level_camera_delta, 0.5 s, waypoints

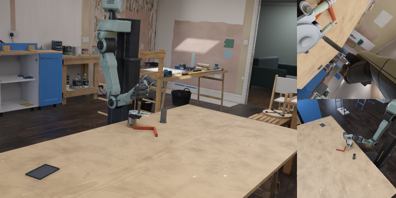R -81 392 1835, -76 4 -65, 65 10 -75, 0, tips 44 75 124, 27 47 79, 7 46 78, -13 43 72. Base. Camera 615, 1 22 98, 100 -7 0

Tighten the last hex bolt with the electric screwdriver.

R494500507494499496500t499502498i501509491m500509494r499508493 B500500500
